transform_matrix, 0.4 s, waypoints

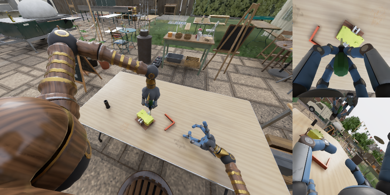R 563 -145 933, 33 92 19, 94 -34 0, 39, tips 0 -29 163, 146 0 157, 0 29 163, -146 0 157. L 579 191 1050, 0 -1 -100, -81 59 -1, 25, tips 0 22 178, 22 0 179, 0 -23 178, -22 0 178. Base. Head 23 46. Camera 111 31 1637, 64 27 -72, 38 -92 0
right matrix: -0.067 0.940 0.333 0.563 -0.180 -0.340 0.923 -0.145 0.981 0.002 0.192 0.933; gripper: 0.039; thumb: 0.000 -0.029 0.163; index: 0.146 0.000 0.157; middle: 0.000 0.029 0.163; ring: -0.146 0.000 0.157
left matrix: -0.585 -0.811 0.000 0.579 -0.811 0.585 -0.015 0.191 0.012 -0.009 -1.000 1.050; gripper: 0.025; thumb: 0.000 0.022 0.178; index: 0.022 0.000 0.179; middle: 0.000 -0.023 0.178; ring: -0.022 0.000 0.178
base: 0.000 0.000 0.000
head: 0.394 0.798

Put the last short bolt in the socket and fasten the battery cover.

right matrix: -0.066 0.941 0.333 0.562 -0.180 -0.340 0.923 -0.146 0.981 0.001 0.192 0.933; middle: 0.000 0.030 0.163
left matrix: -0.237 -0.972 0.001 0.578 -0.971 0.237 -0.010 0.279 0.010 -0.003 -1.000 1.029; gripper: 0.010; thumb: 0.002 -0.004 0.161; index: -0.016 0.000 0.153; middle: 0.000 0.016 0.150; ring: 0.017 0.000 0.150
head: 0.392 0.799
